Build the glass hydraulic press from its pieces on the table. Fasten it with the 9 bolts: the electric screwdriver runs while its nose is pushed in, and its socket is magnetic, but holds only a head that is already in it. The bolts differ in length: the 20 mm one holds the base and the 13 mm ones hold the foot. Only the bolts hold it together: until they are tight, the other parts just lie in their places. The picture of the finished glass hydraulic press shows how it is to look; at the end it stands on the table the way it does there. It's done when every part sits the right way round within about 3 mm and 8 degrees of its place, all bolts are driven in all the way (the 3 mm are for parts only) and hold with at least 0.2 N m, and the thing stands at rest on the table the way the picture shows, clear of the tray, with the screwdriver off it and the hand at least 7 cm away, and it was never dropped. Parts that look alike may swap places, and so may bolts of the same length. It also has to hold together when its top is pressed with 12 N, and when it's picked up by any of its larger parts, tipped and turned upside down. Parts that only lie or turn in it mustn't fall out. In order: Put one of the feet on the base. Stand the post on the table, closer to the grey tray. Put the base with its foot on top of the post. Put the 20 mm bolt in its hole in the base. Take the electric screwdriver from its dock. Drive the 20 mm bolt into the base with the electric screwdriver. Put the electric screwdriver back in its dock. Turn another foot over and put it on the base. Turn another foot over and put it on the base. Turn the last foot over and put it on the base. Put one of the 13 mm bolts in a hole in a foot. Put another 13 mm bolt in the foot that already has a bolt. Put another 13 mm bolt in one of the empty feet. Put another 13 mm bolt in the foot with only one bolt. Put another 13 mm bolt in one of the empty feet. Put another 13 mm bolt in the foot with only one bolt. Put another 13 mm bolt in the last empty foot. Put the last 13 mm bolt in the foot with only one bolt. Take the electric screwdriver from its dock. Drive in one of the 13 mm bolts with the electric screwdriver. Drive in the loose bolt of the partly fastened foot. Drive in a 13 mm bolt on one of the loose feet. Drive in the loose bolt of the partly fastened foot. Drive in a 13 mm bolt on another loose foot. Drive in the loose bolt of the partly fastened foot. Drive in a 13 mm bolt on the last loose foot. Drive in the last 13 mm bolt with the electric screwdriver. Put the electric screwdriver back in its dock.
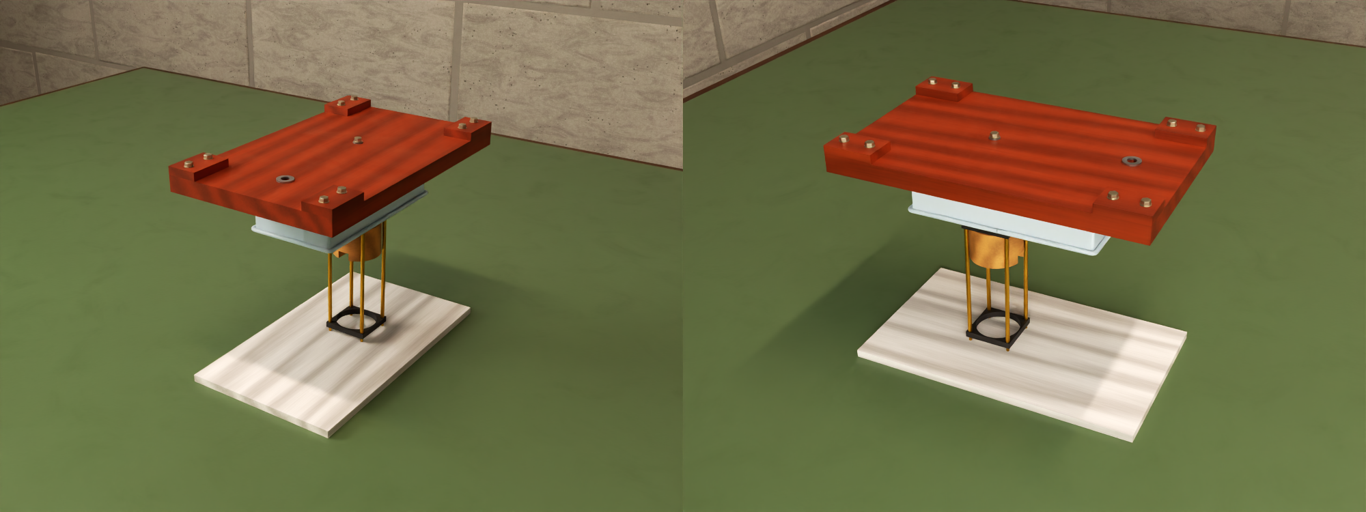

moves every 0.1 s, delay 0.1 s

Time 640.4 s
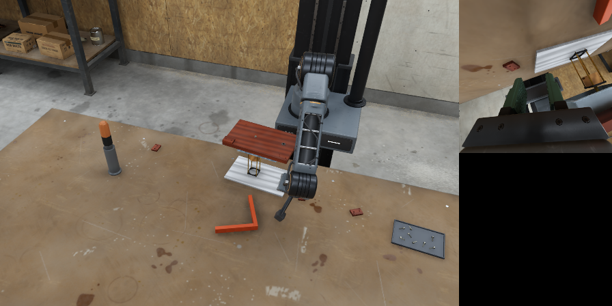C541 R557731475501573568405481522035e570643506

R520508509504496488500
R516509508503497490500
R512511506502497492500
R506513504
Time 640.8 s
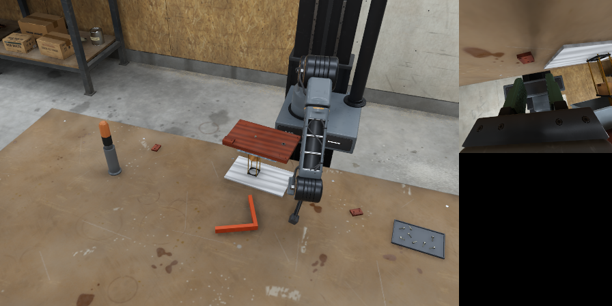C541 R566735479509568573401496516035e572645505

R502514501
R500512500
R500509500
hold
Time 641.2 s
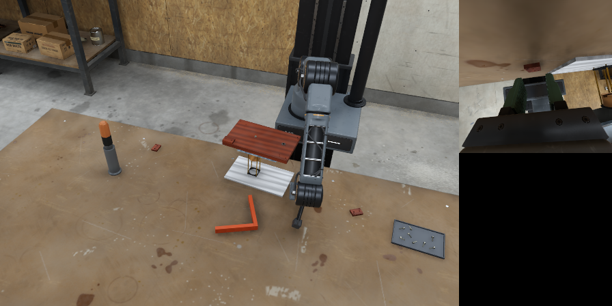C541 R568741480510567573401500514035e572648503

hold
hold
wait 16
R500501500
R500502500
